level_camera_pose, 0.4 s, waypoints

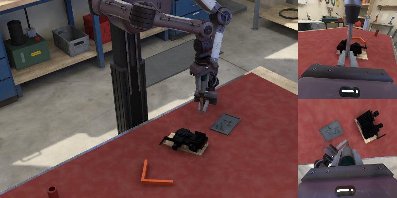R 190 1022 1608, 0 100 0, -82 0 -58, 34. L 192 1166 1618, -32 15 -94, -95 -1 32, 12. Base. Camera 1263, -3 56 83, 100 5 0
R548755652500600500418500442034 L548791655468515406405499532012 B500500500

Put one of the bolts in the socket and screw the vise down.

R547754641500600499426499432000 L554792659470528409405482526010
